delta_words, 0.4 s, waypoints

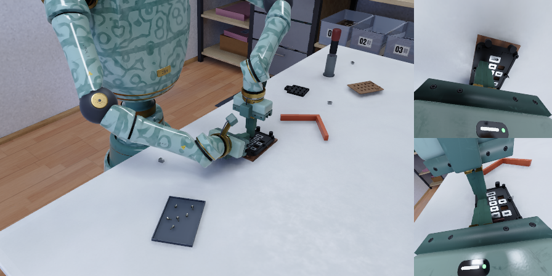R 116 655 989, 60 29 75, 78 0 -62, 0. L 135 655 1013, 0 100 0, 78 0 -62, 0. Base. Camera 1446, 0 55 83, 100 0 0

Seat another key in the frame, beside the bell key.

R right 1 up 5 away 2 tipaway 0 L left 1 up 5 near 1 tipaway 0 B500500500
